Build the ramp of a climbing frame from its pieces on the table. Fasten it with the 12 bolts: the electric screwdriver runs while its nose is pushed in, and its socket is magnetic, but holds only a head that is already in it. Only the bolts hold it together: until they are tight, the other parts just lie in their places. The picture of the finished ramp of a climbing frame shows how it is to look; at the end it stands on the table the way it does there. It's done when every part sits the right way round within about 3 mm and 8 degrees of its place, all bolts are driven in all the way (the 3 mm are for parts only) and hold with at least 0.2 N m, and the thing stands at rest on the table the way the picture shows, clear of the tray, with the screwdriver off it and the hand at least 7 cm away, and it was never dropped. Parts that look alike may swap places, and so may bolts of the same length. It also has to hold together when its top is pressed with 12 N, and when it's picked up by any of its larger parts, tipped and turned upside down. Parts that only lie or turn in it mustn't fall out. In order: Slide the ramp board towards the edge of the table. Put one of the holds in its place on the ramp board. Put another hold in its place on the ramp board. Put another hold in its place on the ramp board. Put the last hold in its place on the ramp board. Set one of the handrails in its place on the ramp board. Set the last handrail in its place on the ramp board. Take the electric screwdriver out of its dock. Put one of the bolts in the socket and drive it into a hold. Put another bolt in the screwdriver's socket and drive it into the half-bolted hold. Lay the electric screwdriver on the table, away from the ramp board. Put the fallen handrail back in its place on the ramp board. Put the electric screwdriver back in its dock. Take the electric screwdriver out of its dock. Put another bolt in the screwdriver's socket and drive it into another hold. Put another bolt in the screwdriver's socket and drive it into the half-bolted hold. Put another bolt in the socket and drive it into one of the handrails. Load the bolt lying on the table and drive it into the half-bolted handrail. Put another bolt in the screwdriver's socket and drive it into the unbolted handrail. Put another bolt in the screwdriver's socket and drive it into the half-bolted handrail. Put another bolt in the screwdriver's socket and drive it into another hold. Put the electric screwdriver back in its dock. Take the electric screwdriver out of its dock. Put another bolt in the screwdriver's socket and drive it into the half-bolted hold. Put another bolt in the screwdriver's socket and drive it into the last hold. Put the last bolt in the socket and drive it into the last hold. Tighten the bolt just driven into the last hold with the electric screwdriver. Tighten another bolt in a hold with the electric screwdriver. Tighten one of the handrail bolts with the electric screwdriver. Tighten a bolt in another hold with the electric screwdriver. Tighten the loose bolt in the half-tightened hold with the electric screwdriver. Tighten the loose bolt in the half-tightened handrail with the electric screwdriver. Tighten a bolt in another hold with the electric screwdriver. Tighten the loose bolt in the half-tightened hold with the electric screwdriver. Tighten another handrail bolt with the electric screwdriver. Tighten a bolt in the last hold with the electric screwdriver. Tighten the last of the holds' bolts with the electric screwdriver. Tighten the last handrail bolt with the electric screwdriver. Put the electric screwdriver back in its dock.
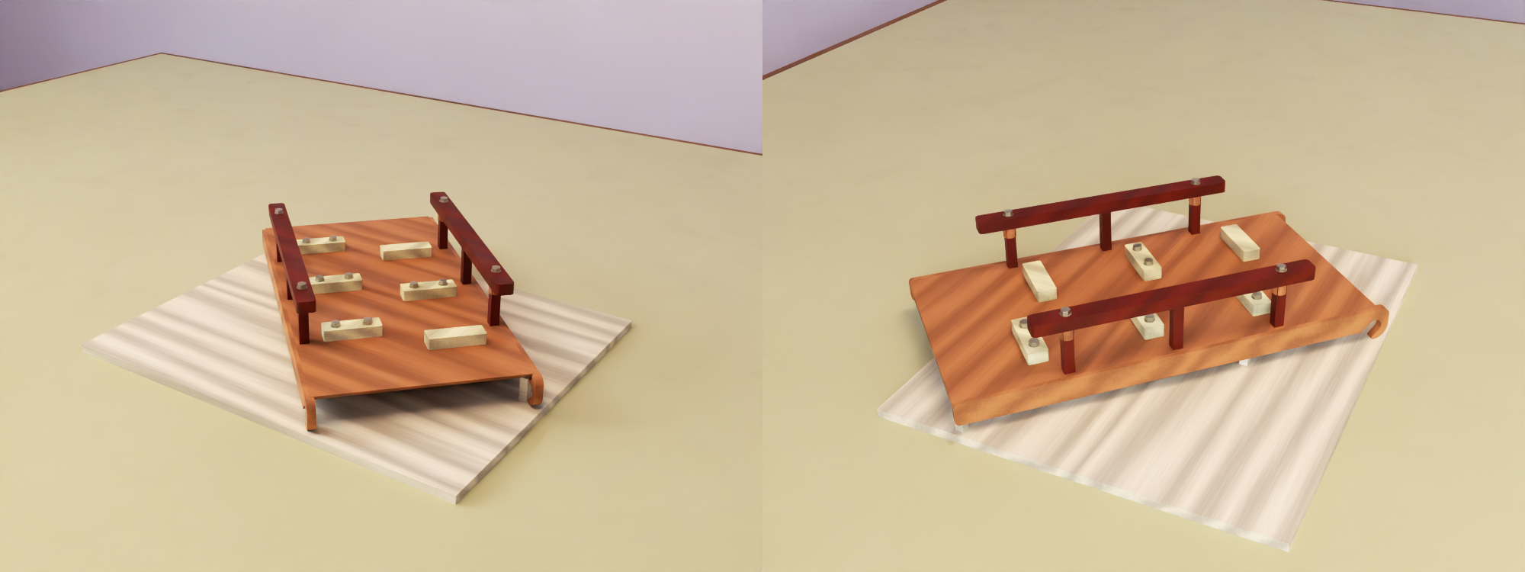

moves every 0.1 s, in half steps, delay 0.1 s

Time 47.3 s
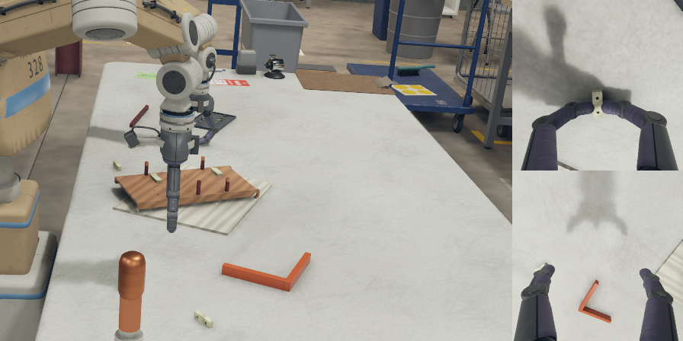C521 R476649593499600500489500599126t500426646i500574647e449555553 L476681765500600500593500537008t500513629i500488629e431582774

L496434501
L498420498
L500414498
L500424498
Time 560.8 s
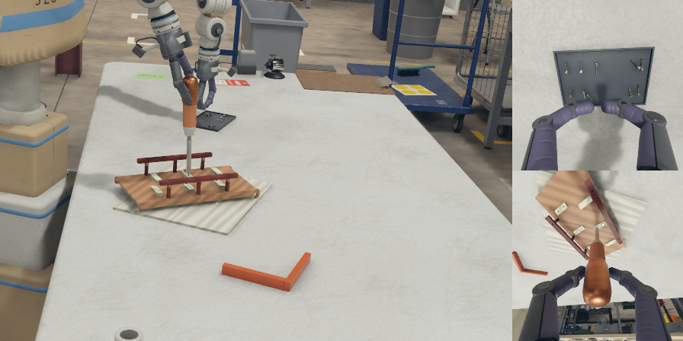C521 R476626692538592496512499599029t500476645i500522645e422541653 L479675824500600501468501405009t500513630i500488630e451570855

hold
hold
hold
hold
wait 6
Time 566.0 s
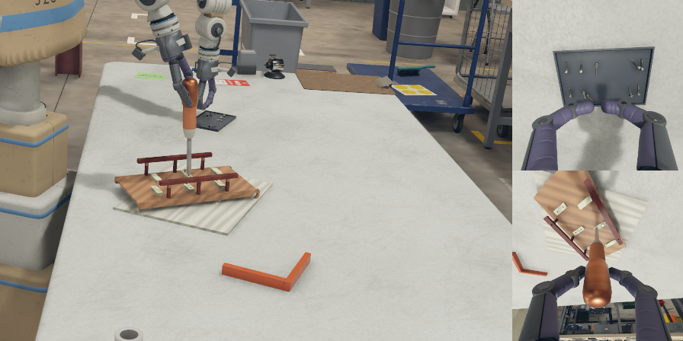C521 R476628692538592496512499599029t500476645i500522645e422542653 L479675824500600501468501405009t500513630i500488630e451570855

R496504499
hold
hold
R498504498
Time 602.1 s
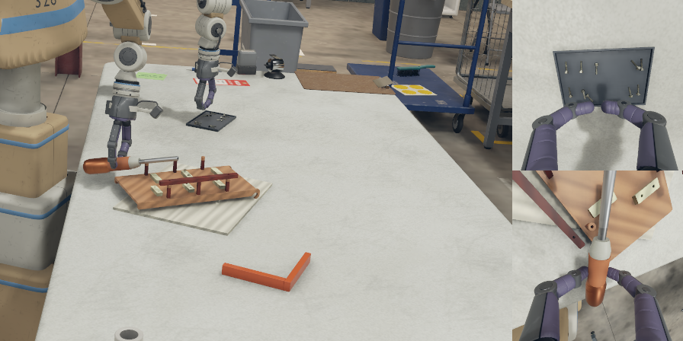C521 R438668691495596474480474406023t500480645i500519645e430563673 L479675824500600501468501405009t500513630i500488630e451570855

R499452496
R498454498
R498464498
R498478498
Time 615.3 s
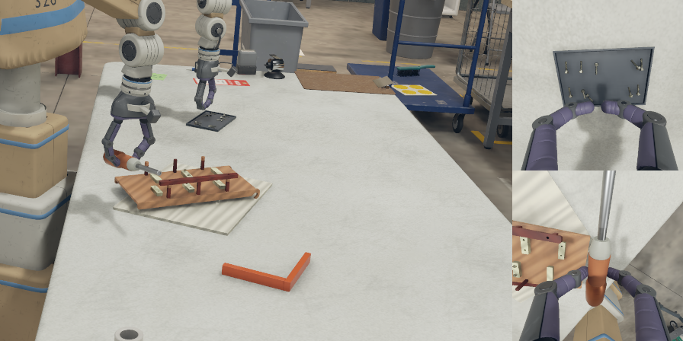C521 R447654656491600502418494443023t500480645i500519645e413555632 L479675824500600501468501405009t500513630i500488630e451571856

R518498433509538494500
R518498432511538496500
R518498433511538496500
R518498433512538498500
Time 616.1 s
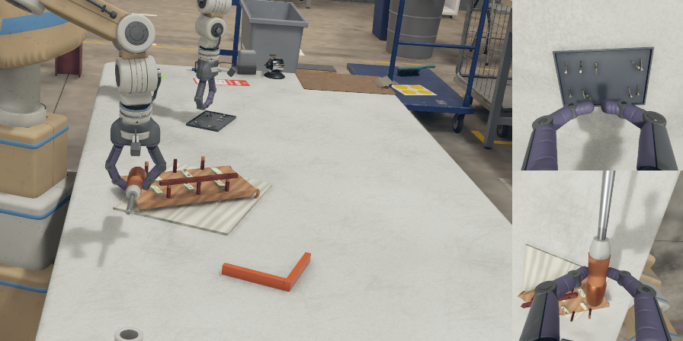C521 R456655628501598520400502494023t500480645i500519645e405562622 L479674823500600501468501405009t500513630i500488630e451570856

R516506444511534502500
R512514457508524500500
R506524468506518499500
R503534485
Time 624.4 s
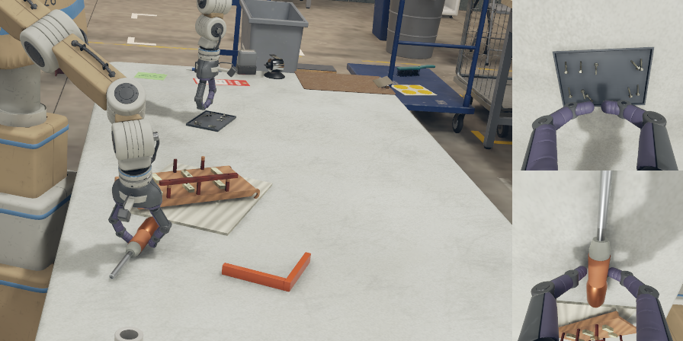C521 R461677614506596529402500521030t500476645i500523645e413590636 L480675823500600501468501405009t500513630i500488630e451571855

Rt500499500i500502500
Rt500494501i500507501
Rt500493501i500507501
Ri500506501
hold
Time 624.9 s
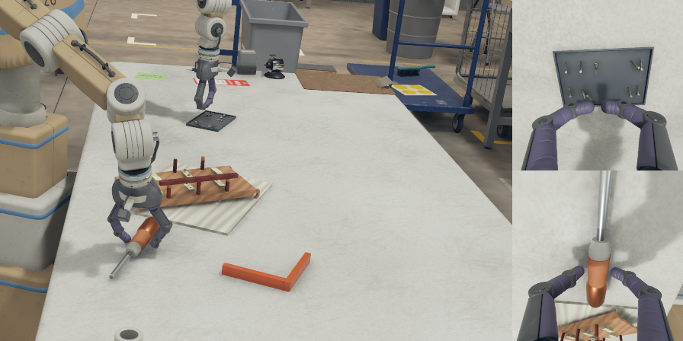C521 R461677614506596529402500521042t500470646i500529646e413589636 L479675823500600501468501405009t500513630i500488630e451570856

Rt500496500i500505500
hold
Ri500503500
hold
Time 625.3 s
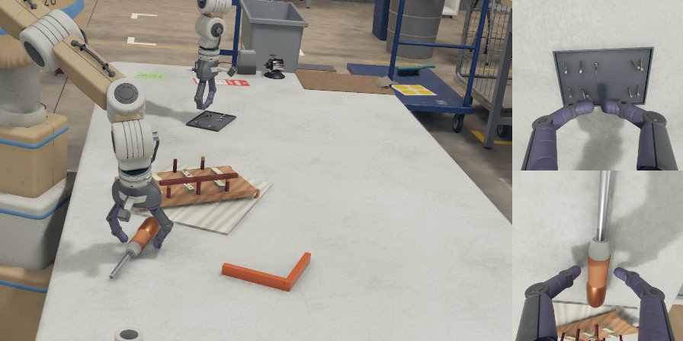C521 R461677614506596529402500521052t500466646i500534646e413589636 L479675824500600501468501405009t500513630i500488630e451570856

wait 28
Rt500498500i500502500
R494494503
R494488501
R495474497
R494456491496500501500t500499500i500502500
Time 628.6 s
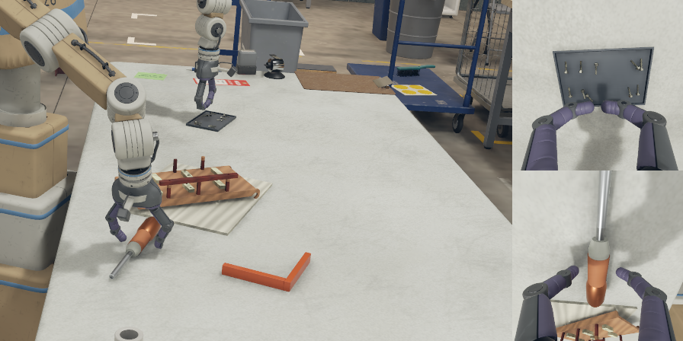C521 R461676614506596529402500521056t500463646i500536646e413589636 L479675824500600501468501405009t500513630i500488630e451570856

R495440493488502502500t500497500i500503500
R494430503476504504500
R494422513469504508500
R495422517463502511500
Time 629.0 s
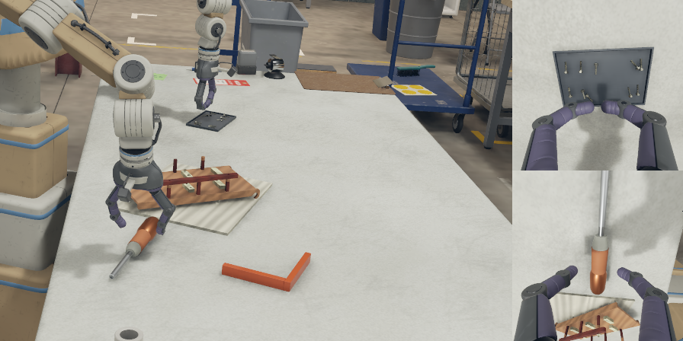C521 R461668612506597524403501522060t500461646i500538646e413577631 L479675823500600501468501405009t500513630i500488630e451570856

R497438515469500510500
R496462511481500508500
R495482507493500503500
hold
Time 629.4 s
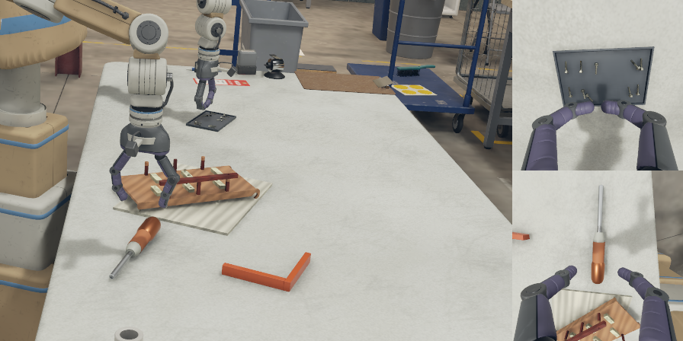C521 R461654614500600501403500524062t500460646i500539646e411565628 L479675824500600501468501405009t500513630i500488630e451570856

hold
R496498501
hold
hold
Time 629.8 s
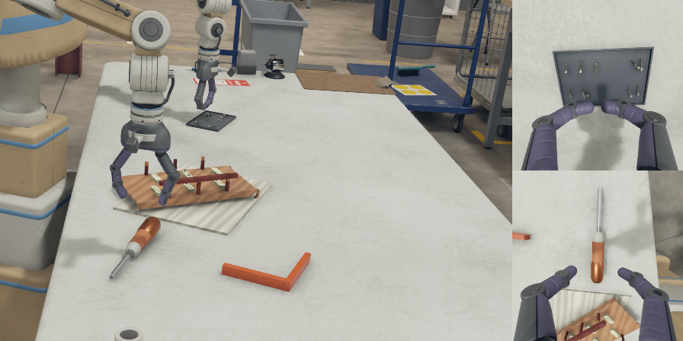C521 R461654615500600500403500524062t500460646i500539646e411564628 L479675823500600501468501405009t500513630i500488630e451570856

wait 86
L498496500
L498492500
L498480498
L496460499
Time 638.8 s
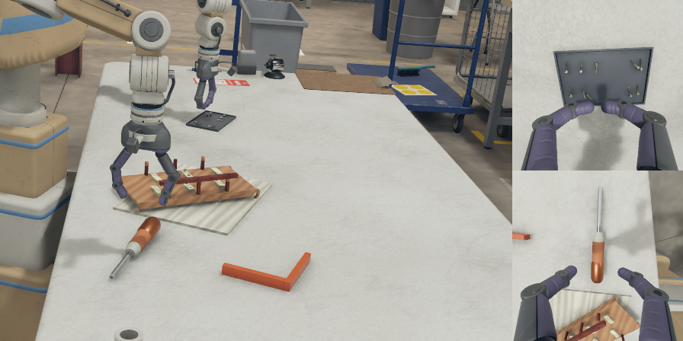C521 R461654615500600500403500524062t500460646i500539646e411565629 L479674824500600501468501405009t500513630i500488630e451570856

L496444499
L498440500
L498448500
L498466500
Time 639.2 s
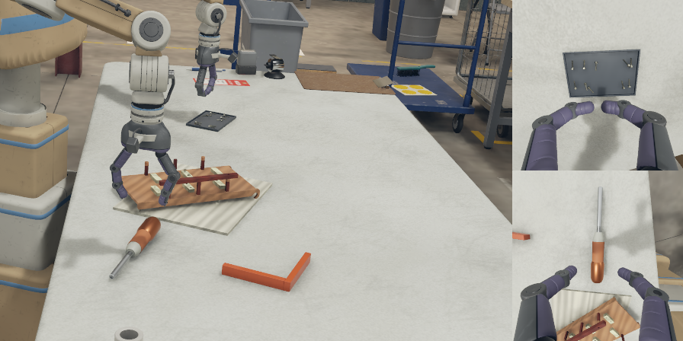C521 R461654615500600500403500524062t500460646i500539646e411565629 L479663823501600501468501405009t500513630i500488630e449566858

L498484500
hold
hold
hold
hold
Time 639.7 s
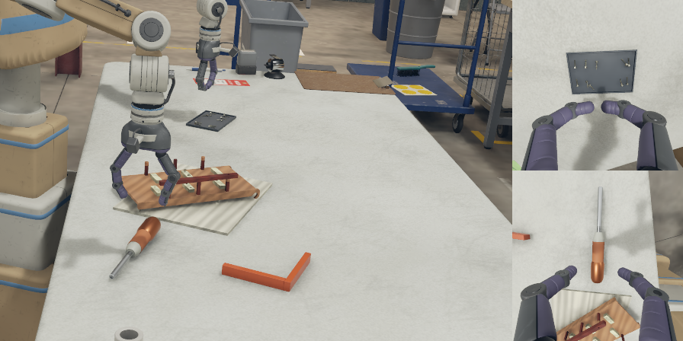C521 R461654615500600500403500524062t500460646i500539646e412565629 L479661823500600501468501405009t500513630i500488630e449564859

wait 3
B502495500
B505485499
B510474499
B514463499
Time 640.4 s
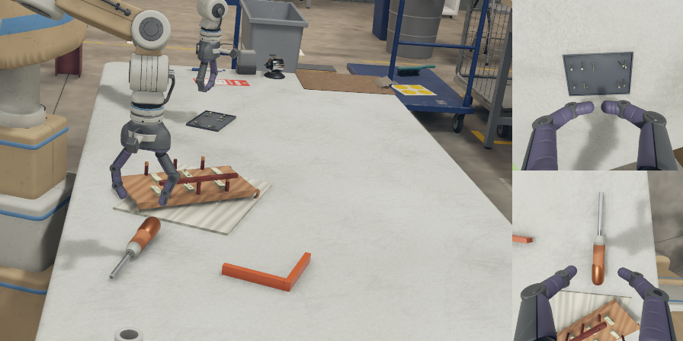C521 R461653611500600500403500524062t500460646i500539646e412565626 L480661820500600500468500405009t500513630i500488630e449564856

B518452499
L497496496 B520445498
B522440498
B524436498
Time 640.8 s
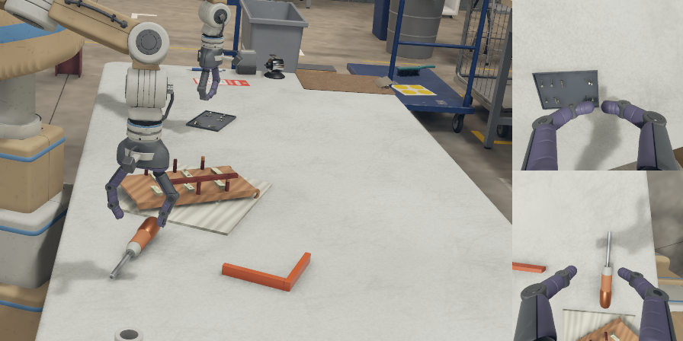C521 R463654589500600500403500524062t500460646i500539646e413565606 L482661797500600501467501406009t500513630i500488630e452564836

B524435497
B523437497
B522441498
B519448498
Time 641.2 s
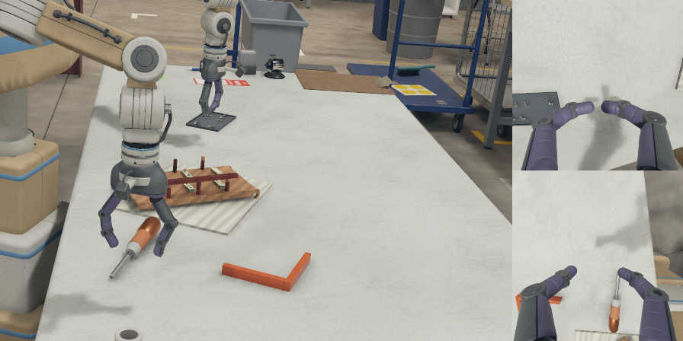C521 R465654560500600500403500525062t500460646i500539646e415565578 L485661769500600501467501406009t500513630i500488630e455564808

B516455498
B513465499
B509478499
B504490499
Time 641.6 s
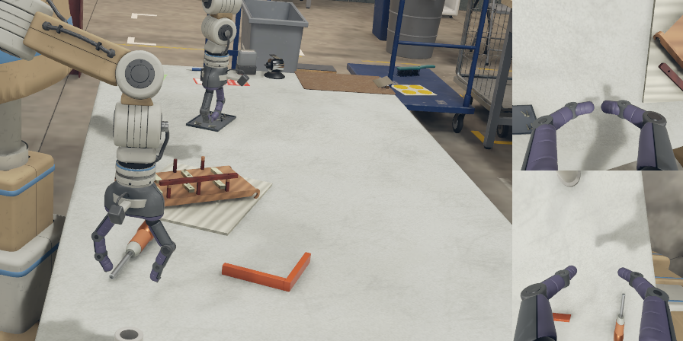C521 R466654542500600500403500525062t500460646i500539646e416564558 L487660750500600501466501406009t500513630i500488630e457564788

hold
hold
hold
hold
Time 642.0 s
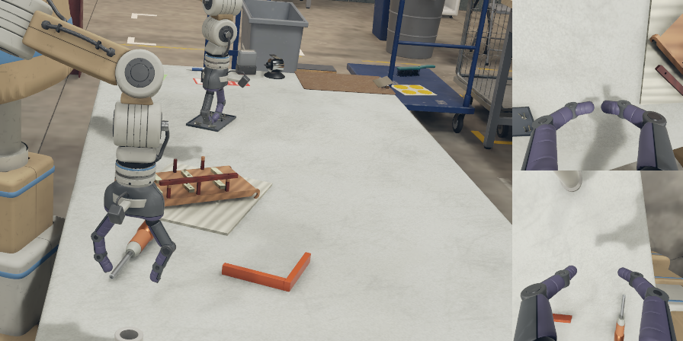C521 R466654541500600500403500525062t500460646i500539646e416564555 L487661750500600501466501406009t500513630i500488630e457564785

hold
hold
hold
hold
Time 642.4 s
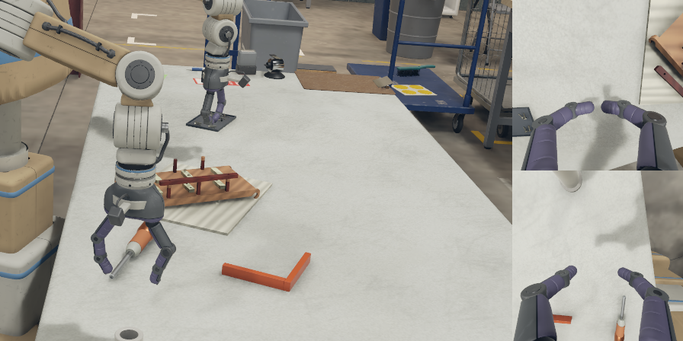C521 R466654541500600500403500525062t500460646i500539646e416565556 L488661749500600501466501406009t500513630i500488630e458564785

hold
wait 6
Lt500506500i500494500
L496496499t500516500i500484500
L495496493500504500500
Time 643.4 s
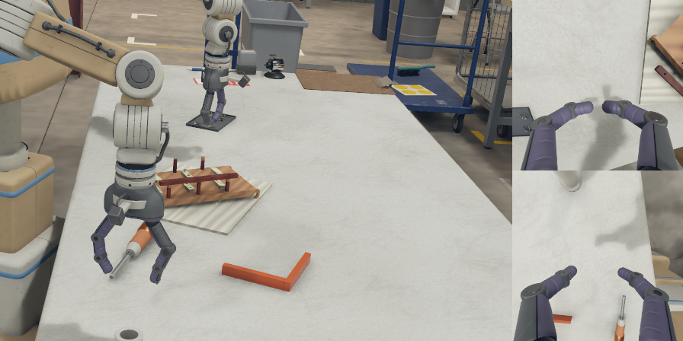C521 R466654541500600500403500525062t500460646i500539646e416565556 L488661749500600501466501406015t500516630i500485630e458564785

L488496480498510498500t500509500
L481498465495518497500i500496500
L472498446495526497500
L464496429493534495500
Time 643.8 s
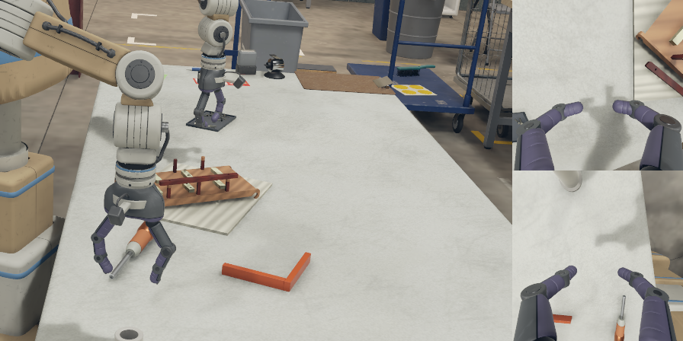C521 R466654541500600500403500525062t500460646i500539646e416565556 L485661744502600499458500409040t500529630i500472630e458564785

L460496418493540493500
L457496414493542493500
L459496414493542493500
L462494418493542493500
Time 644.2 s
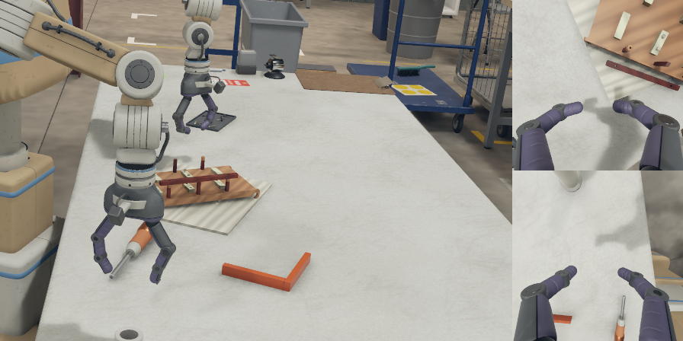C521 R466654541500600500403500525062t500460646i500539646e416565556 L477660727505600493434498425040t500529630i500472630e462565779

L462492418492540491500e527496448
Re505504507 L463492422492538491500
L469492435495532493500
L473498454497524494500e515504461
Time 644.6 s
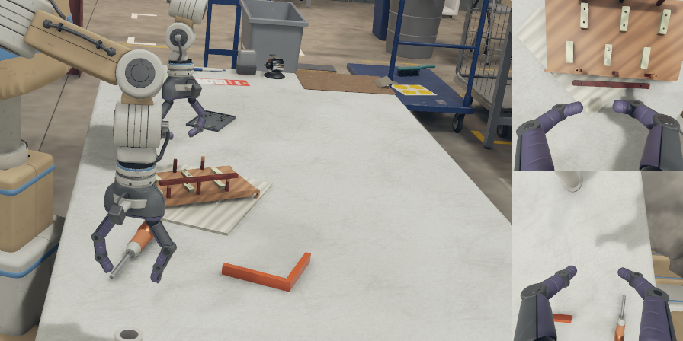C521 R466654541500600500403500525062t500460646i500539646e417564556 L470660711508599487416500446040t500529630i500472630e467564769

L486492470497514496500
L490498488498506498500
L494502499498502500500
hold
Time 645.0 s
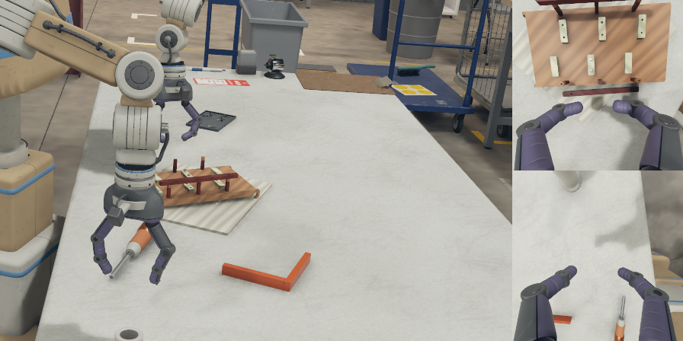C521 R466654541500600500403500525062t500460646i500539646e417564556 L467659705509599485411501454040t500529630i500472630e469565763

hold
hold
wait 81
Lt500493500i500505500
L498502502
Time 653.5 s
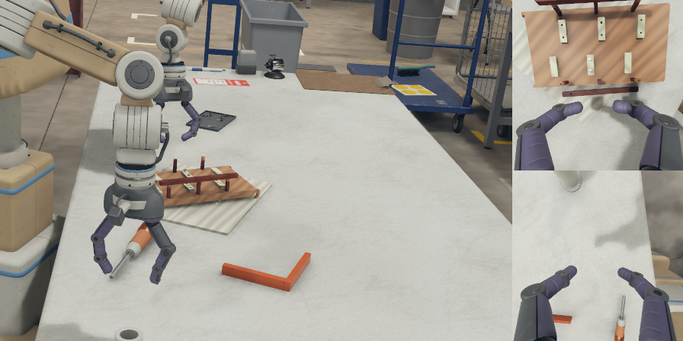C521 R466654541500600500403500525062t500460646i500539646e417564556 L467659705509598485411501454039t500528630i500472630e469565763

L498508500t500494500i500505500
L498516498500498500500i500505500
L497522496i500505500
L497526496t500499500i500505500
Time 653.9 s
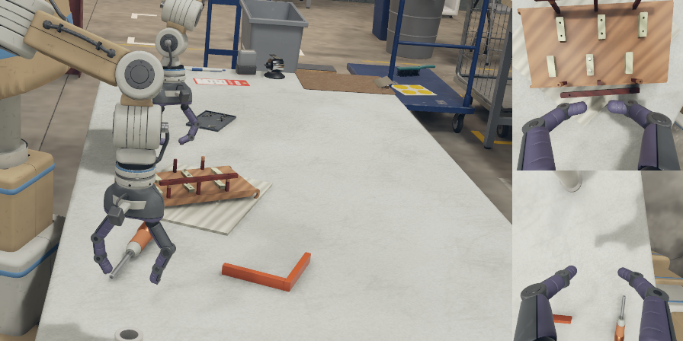C521 R466654541500600500403500525062t500460646i500539646e417564556 L467662705508598485412500453026t500521630i500479630e469567763

L497526496500498500500t500498500i500505500
L497524496t500497500i500505500
L497526496t500496500i500505500
L497526496500498498500t500496500i500505500
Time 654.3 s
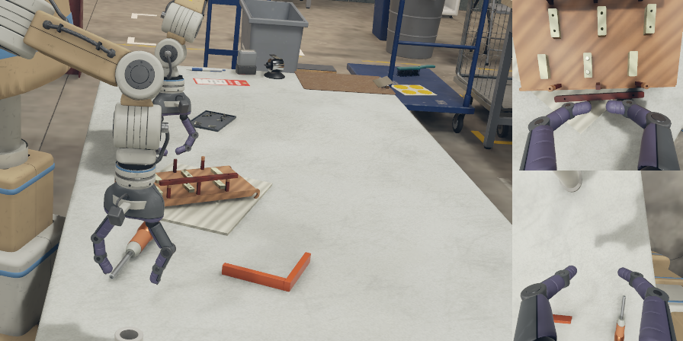C521 R466654541500600500403500525062t500460646i500539646e417564556 L467668704508599485412500452018t500519630i500484630e470571761

L498524498t500496500i500505500
L498524498t500496500i500505500
L497522496498498500500t500496500i500505500
L497520496t500496500i500505500
